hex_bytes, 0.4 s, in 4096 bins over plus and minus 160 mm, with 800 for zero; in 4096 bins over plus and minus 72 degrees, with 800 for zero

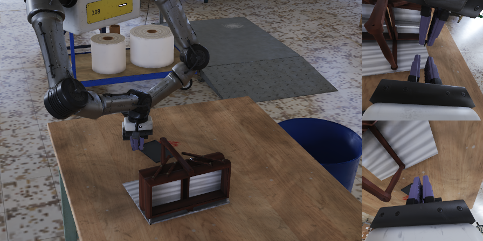R -129 1013 1744, 0 100 1, -99 0 -17, 6. L -139 1048 1798, 17 31 -94, -98 0 -17, 14. Base. Camera 1174, 1 46 89, 100 -2 0

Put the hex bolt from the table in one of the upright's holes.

7E87946D0800800800FF061C7465E78BB6C96D3E4A800800800
